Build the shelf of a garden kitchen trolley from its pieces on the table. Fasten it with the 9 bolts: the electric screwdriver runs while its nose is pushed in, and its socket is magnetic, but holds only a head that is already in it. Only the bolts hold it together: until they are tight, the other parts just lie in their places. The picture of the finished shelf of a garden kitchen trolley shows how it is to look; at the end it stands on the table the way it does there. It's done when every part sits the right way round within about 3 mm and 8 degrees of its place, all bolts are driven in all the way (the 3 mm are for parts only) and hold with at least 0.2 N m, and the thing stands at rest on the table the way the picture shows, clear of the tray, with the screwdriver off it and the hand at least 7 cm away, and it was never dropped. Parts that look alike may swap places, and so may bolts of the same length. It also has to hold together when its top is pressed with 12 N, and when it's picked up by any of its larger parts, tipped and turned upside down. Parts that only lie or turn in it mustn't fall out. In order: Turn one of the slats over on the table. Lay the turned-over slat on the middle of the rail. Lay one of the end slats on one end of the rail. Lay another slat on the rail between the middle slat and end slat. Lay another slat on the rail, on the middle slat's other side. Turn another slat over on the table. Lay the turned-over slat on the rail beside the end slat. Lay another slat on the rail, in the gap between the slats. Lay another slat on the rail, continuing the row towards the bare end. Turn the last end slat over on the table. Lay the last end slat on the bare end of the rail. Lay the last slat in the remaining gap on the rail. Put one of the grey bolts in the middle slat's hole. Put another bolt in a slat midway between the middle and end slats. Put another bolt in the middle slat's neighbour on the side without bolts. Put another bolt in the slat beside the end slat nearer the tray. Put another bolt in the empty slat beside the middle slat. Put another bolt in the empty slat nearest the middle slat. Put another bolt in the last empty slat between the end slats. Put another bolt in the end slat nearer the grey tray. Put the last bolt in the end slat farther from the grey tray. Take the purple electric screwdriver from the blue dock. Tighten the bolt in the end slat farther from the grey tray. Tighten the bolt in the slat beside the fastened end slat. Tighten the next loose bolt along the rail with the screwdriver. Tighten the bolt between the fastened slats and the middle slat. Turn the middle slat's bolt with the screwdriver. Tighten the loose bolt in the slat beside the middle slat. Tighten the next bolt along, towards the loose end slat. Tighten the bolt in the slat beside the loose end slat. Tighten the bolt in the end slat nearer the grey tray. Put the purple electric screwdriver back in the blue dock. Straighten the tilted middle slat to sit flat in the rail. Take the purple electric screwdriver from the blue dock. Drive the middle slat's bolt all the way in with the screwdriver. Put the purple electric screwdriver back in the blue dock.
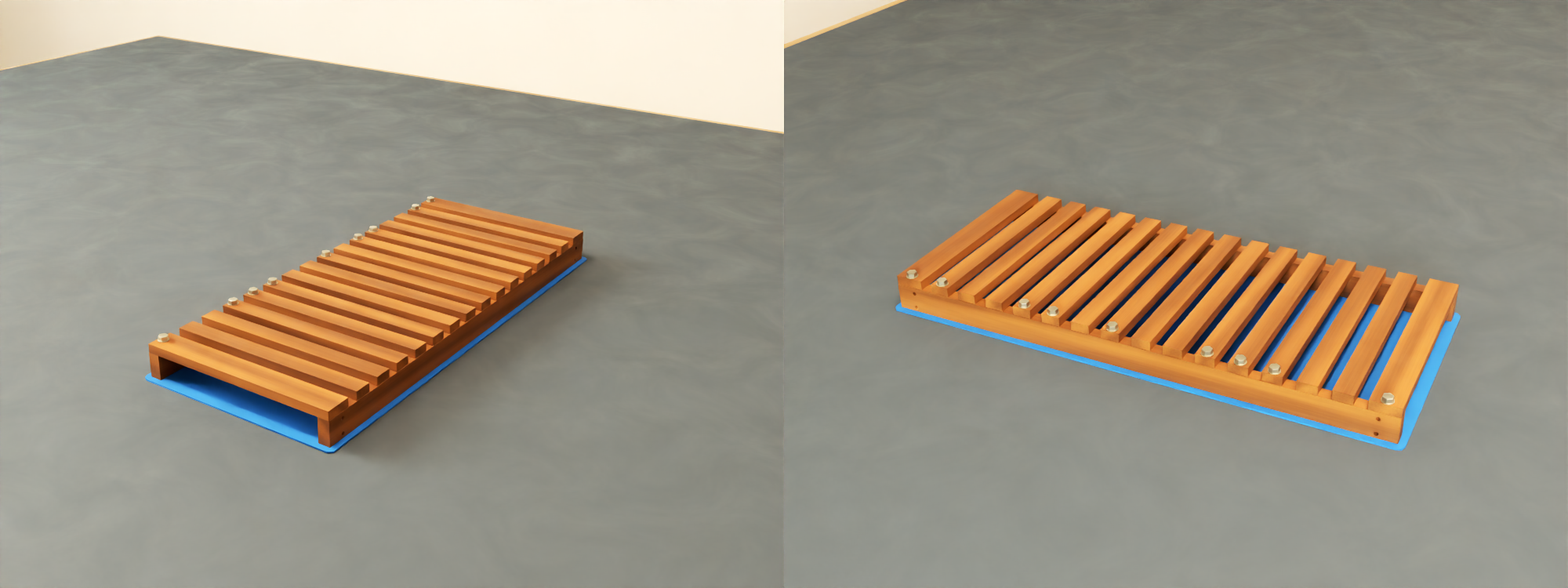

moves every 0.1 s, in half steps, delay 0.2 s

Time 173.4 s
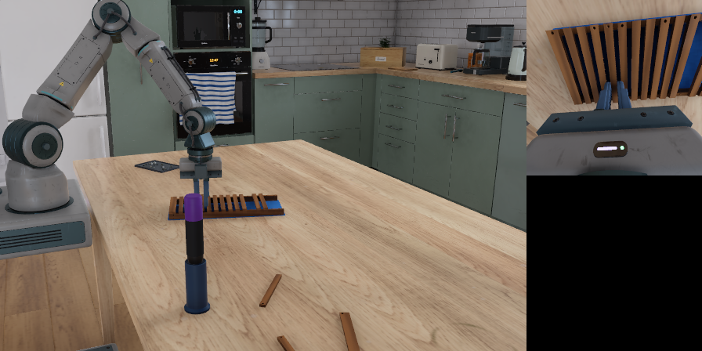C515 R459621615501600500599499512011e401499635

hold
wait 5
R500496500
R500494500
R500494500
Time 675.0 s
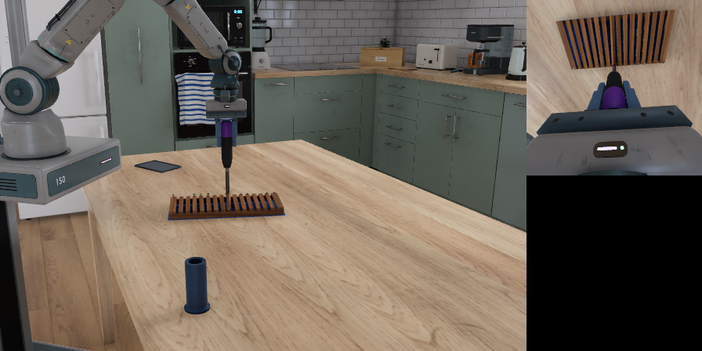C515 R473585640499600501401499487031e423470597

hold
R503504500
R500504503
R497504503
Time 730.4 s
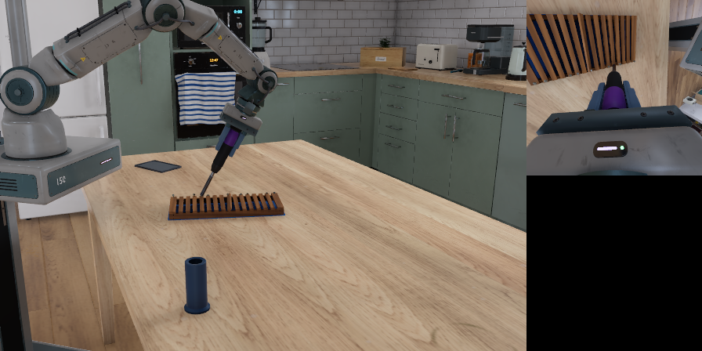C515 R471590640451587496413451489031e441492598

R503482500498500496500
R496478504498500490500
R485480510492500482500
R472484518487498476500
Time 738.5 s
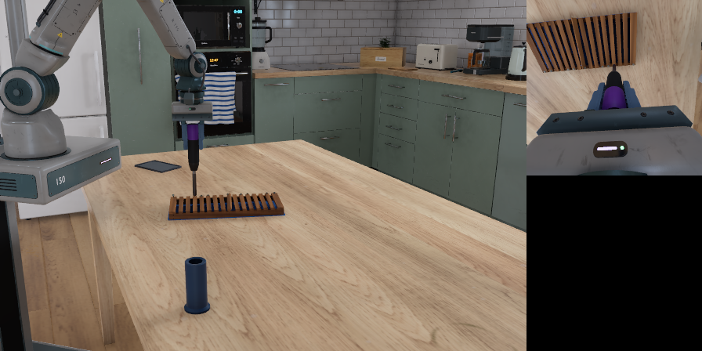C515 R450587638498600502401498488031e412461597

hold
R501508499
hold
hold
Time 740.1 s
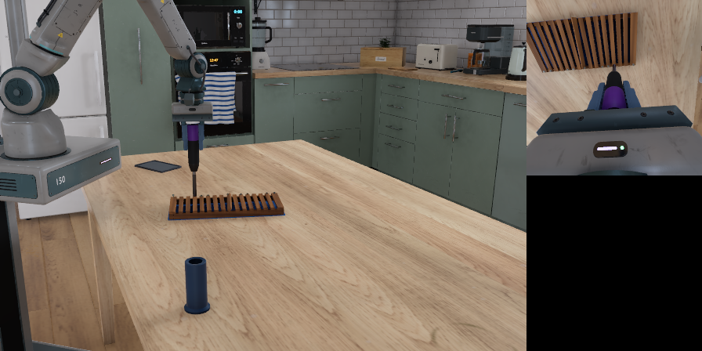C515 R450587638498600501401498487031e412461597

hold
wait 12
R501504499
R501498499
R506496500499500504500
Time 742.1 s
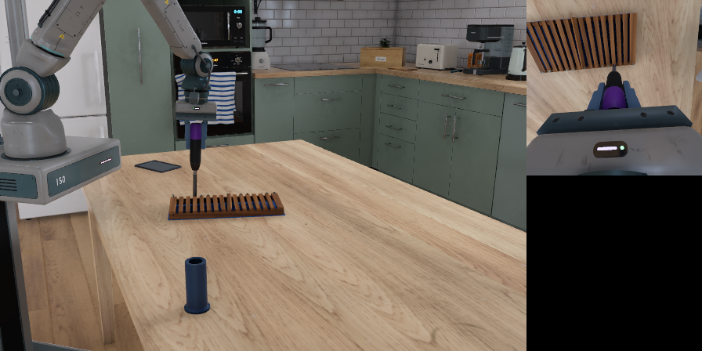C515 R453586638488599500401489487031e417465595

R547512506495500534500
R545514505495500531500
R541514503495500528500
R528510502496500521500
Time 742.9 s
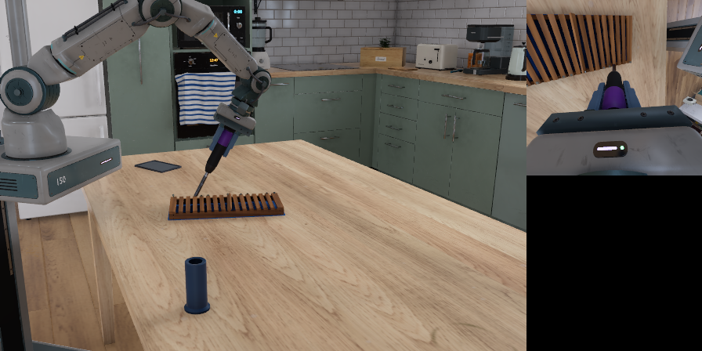C515 R467590640453588496413452489031e439489596

R501482501500500497500
R489480503496500490500
R470480508490500482500
R452486515485498475500e454442525
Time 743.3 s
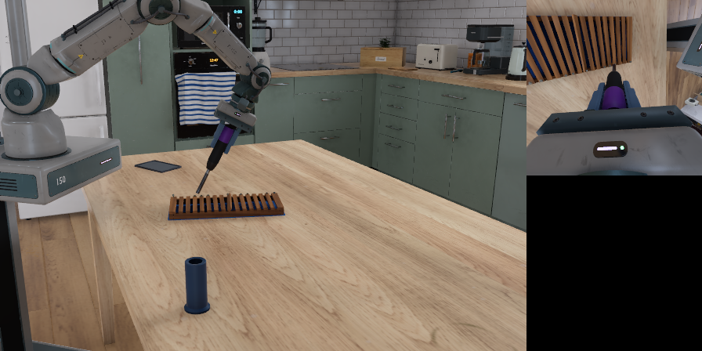C515 R467587640456590495411456490031e436485597

R441494521481496471500
R437496523478496468500
R437496523477494469500
R435496521477494469500
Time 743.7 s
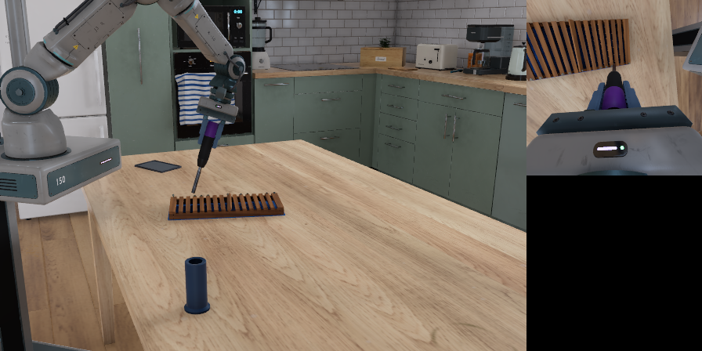C515 R455585644476595481404474492031e425473605

R435498519478492471500
R442498517481492474500
R455496515484494479500
R475496509490496488500
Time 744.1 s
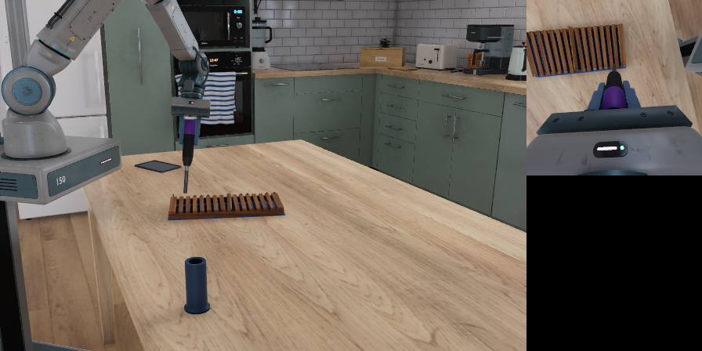C515 R442586649498594465401494490031e413466618

R490498504
hold
hold
hold
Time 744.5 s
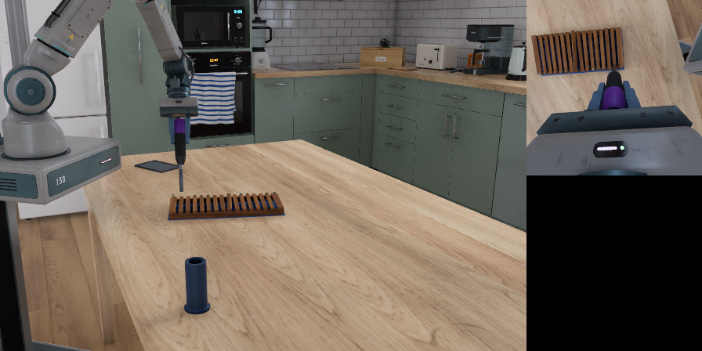C515 R439586650503592461401499488031e411465622

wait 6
R493498502
R482498505
R472500506
R468500508
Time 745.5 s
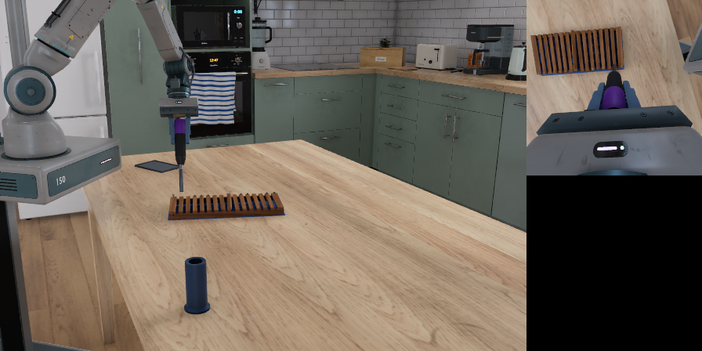C515 R438586650503592461401499488031e410465622

R475502506
R487506502
R496508499
R500506497
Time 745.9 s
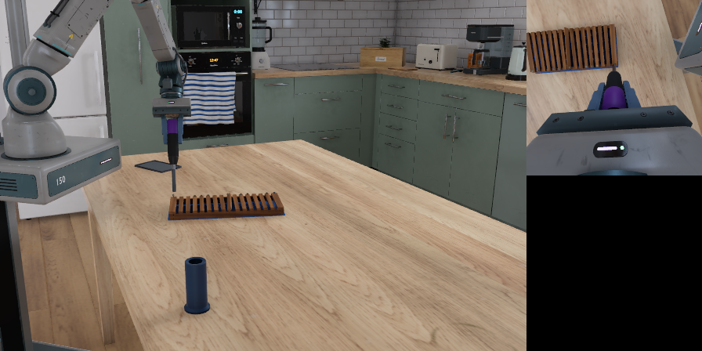C515 R432586652503592461401499488031e409464624

hold
R500500497
R501500496
R501500493
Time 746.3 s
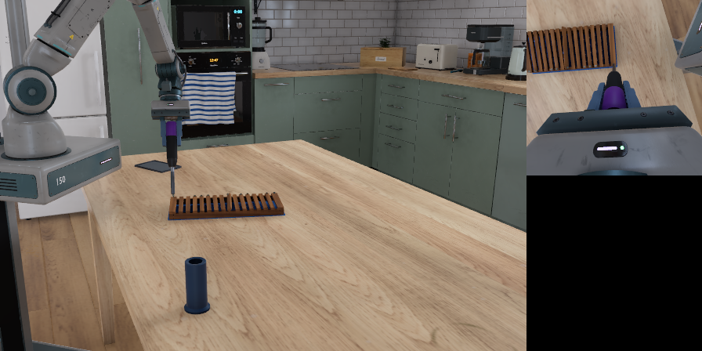C515 R432588651503592461401498488031e409465624

R501498493
R500498494
R500496489507500501500
R502492472520500502500
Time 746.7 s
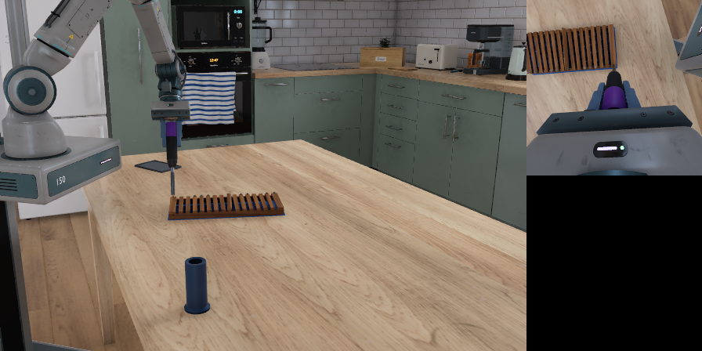C515 R432588650503592461401498488031e409465623

R505488460533500503500
R507488455538500503500
R509492456537500505500
R509496456537500505500
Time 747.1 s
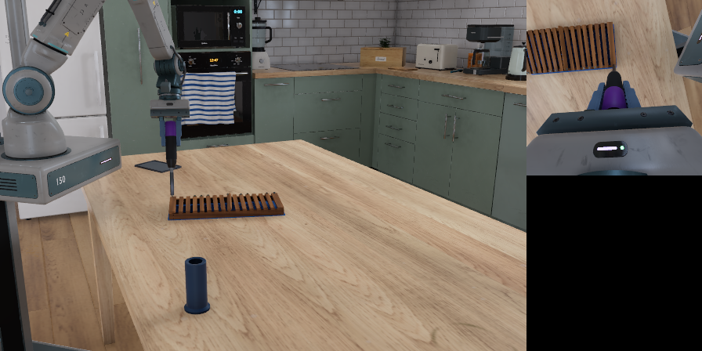C515 R433586644501598478401498488031e405458610

R509498464530500501500
R507500481516500498500
hold
hold
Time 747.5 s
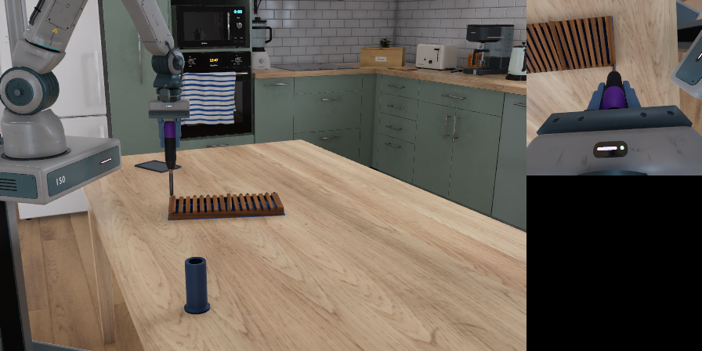C515 R434585636497600502401497488031e402455596

hold
hold
hold
hold
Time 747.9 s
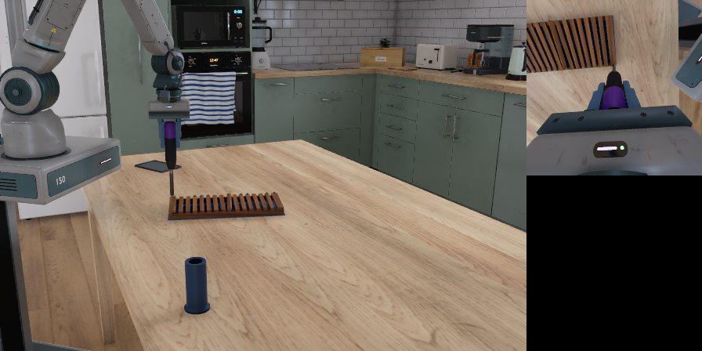C515 R434585636497600502401497487031e402455596

hold
hold
hold
hold
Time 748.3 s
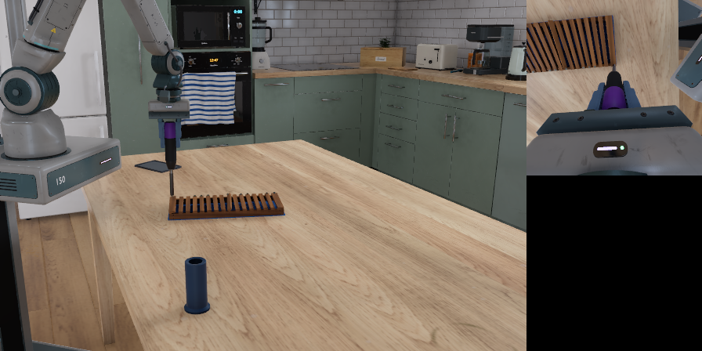C515 R434585636497600502401497487031e402455597

hold
hold
hold
hold
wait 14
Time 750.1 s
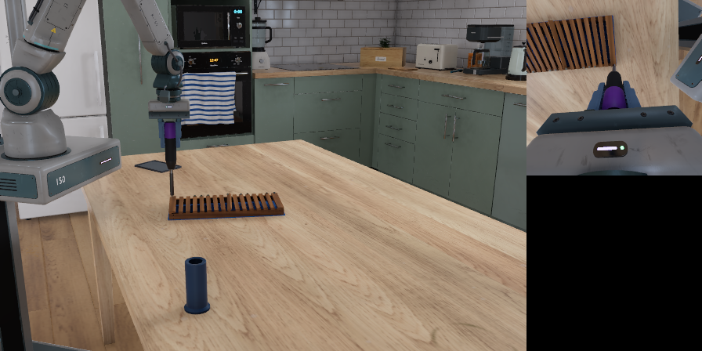C515 R434585636497600502401497487031e402455597

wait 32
R504500501
hold
R504498501
hold
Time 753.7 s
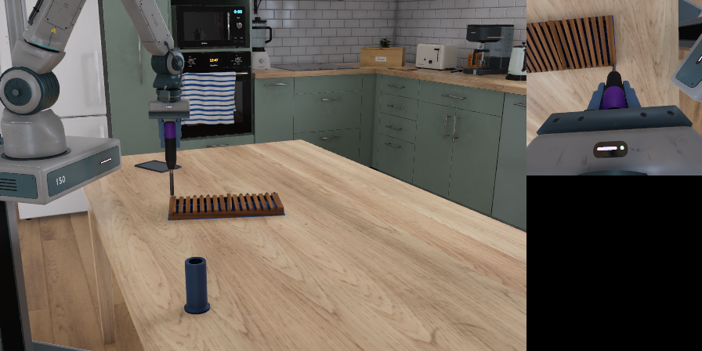C515 R434585636497600502401497488031e402455597

hold
R500500500
hold
hold
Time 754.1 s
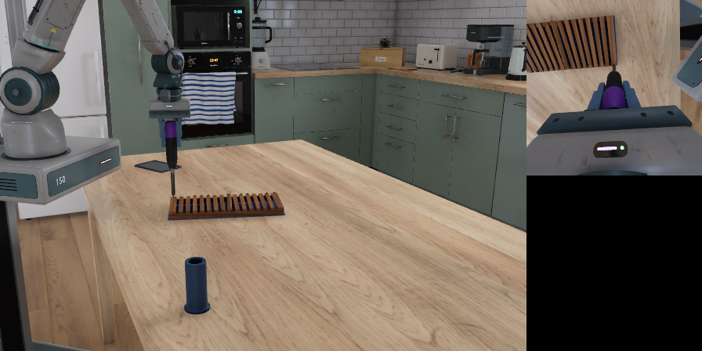C515 R434584636498600502401498488031e402455597

hold
hold
hold
hold
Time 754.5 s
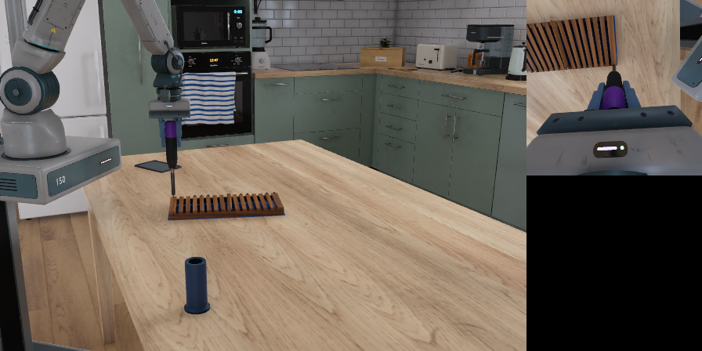C515 R434584636498600502401498488031e402455597

hold
hold
hold
hold
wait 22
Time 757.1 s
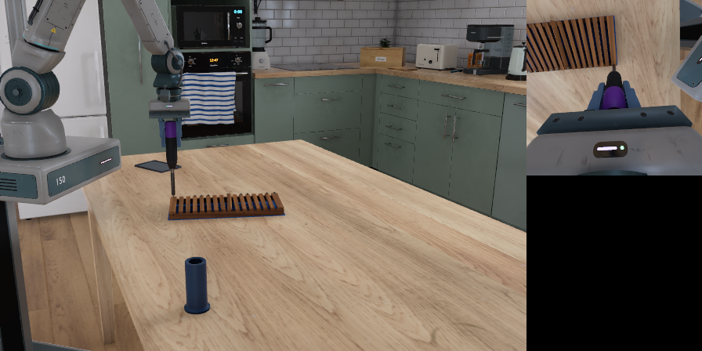C515 R434584636498600502401498488031e402455597

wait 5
R501500499
hold
hold
hold
hold
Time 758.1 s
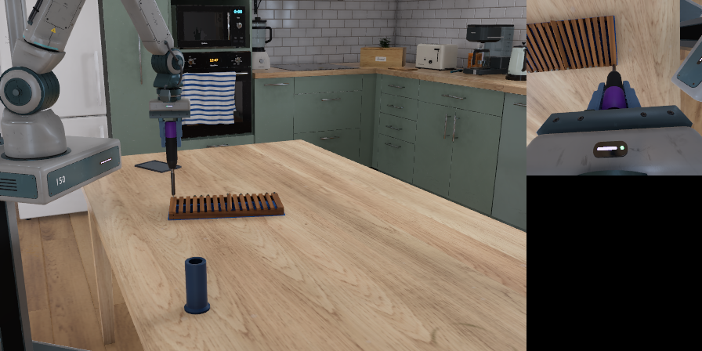C515 R435584636498600502401498488031e402455597

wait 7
R501504499
R500508500
R500510500
R503508500
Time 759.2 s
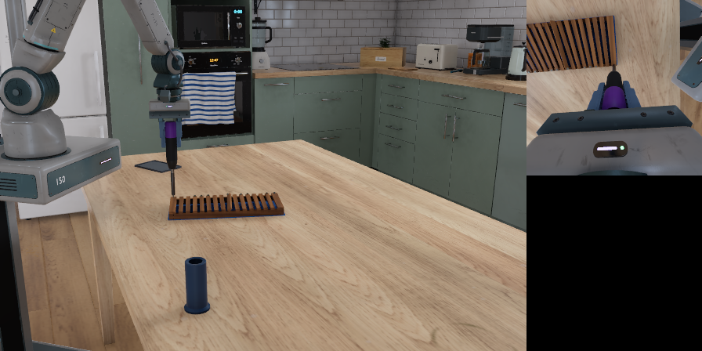C515 R434585636498600502401498488031e402455597

R503508500
R503508500
R503508500
hold
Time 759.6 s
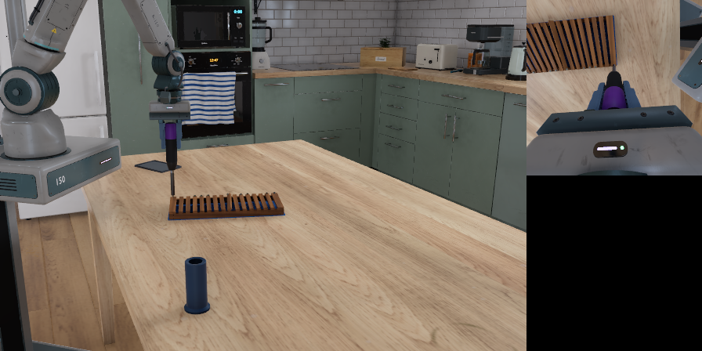C515 R434586636497600502401497488031e403455597

R504508498
hold
R506508500
R504508501
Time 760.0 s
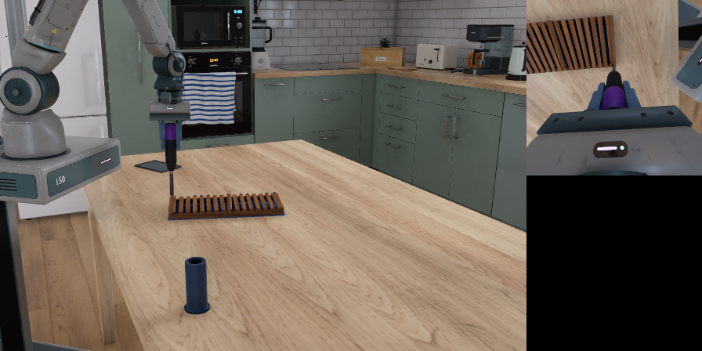C515 R434586636496600502401496487031e404456596

hold
hold
R506510500
hold
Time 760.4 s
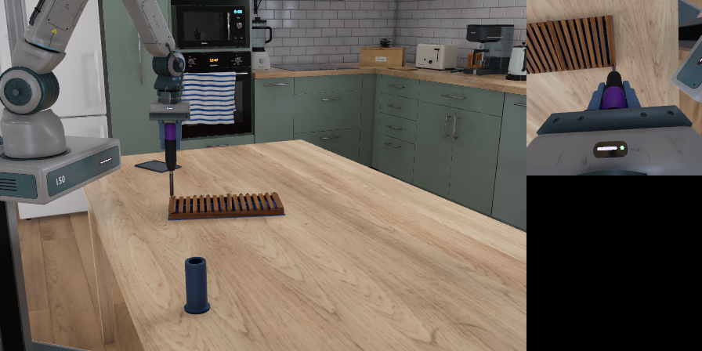C515 R434586636496600501401496488031e404456597

R503498500500500500500
R503498500500500497500
hold
hold
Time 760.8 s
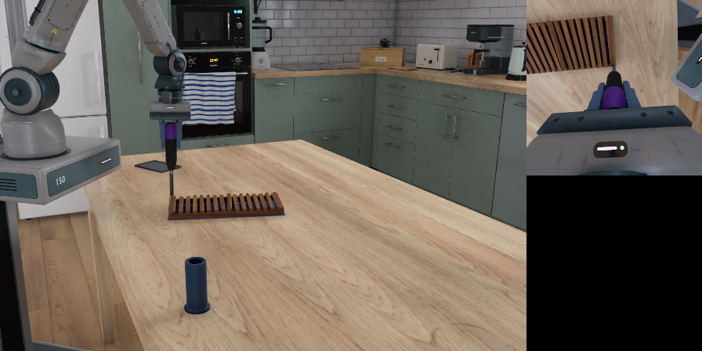C515 R434585636496600501401496488031e403456596

hold
hold
hold
R503504500
hold
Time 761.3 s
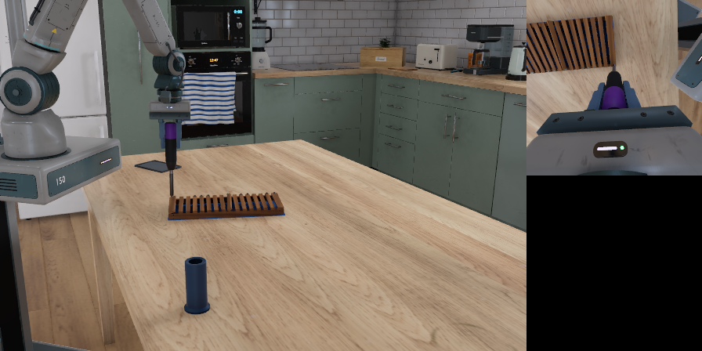C515 R434585636496600501401496488031e403456597

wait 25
R503502500501500496500
R504502501
hold
R506500500
R506498500
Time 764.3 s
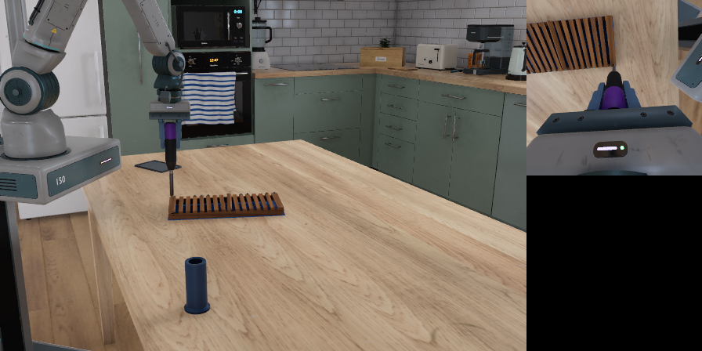C515 R434585636496600501401496488031e403456597

R504498501
R504498501
hold
R503498500501500496500
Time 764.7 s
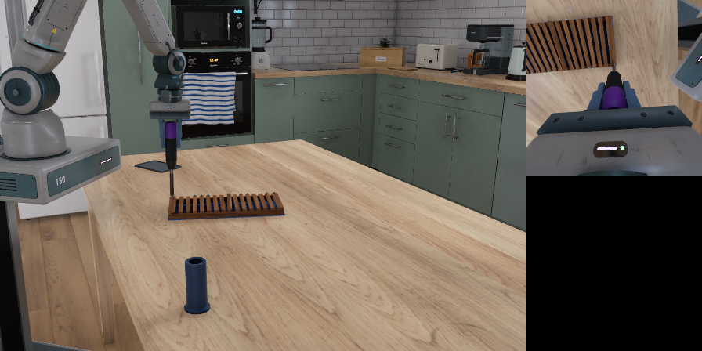C515 R434585636496600501401496488031e403455597

hold
hold
R500498500
hold
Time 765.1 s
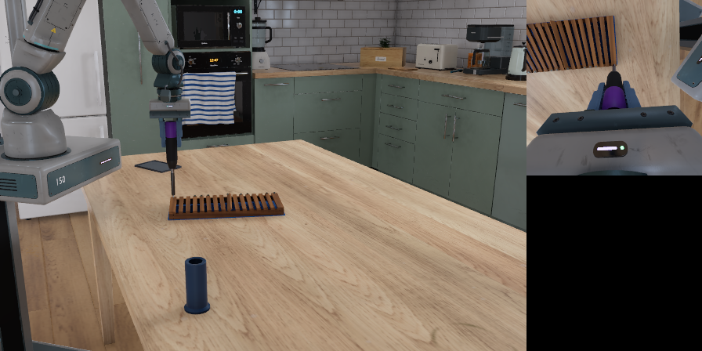C515 R435584636498600502401498488031e402455597

R500498500
hold
hold
hold
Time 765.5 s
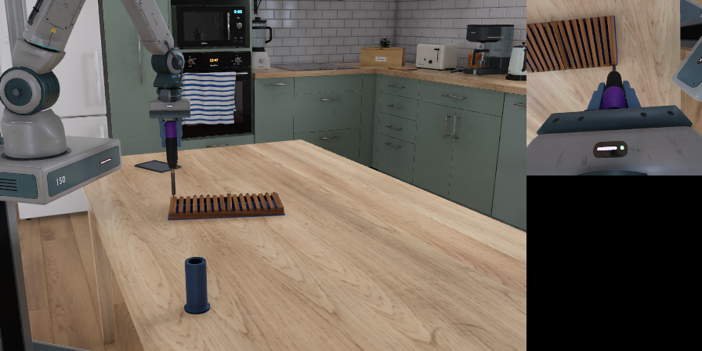C515 R435584636498600502401499488031e402455597

hold
hold
hold
hold
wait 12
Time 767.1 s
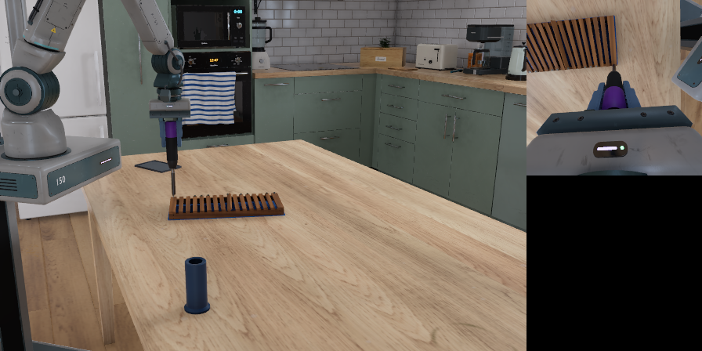C515 R435584636498600502401498488031e402455597

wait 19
R500496500
R501494499
R500492500
R500490503496500499500
R502490510491498497500
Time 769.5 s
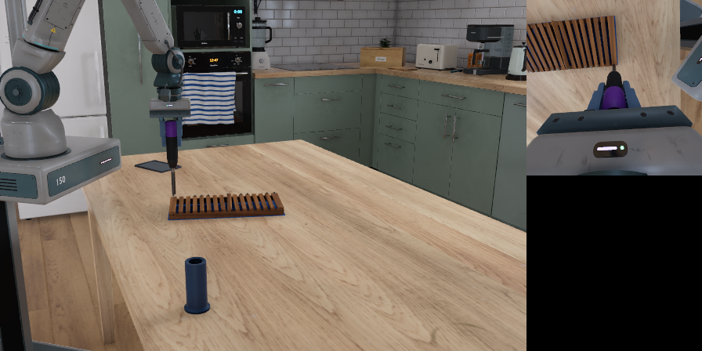C515 R435584636498600502401498488031e401454596

R505496521483498498500
R506502528474500498500
R508506535470500497500
R508506535472500495500
